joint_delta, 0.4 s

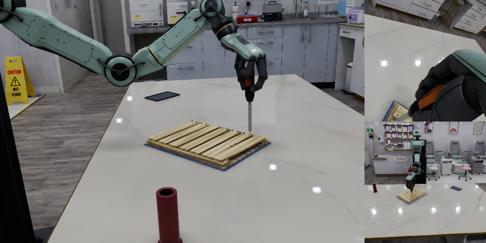R joints -15 52 74 -25 -97 36, 817 122 185, 0 2 -100, 86 -51 -1, 19, tips 19 37 148, 31 73 149, 8 77 149, -13 51 67. Torso joints 510. Base. Camera 870 -999 445, -23 92 -32, 97 22 -5

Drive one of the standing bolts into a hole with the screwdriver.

R502501500501500498485t506539483i496480491m499483492r500500500 B500500500
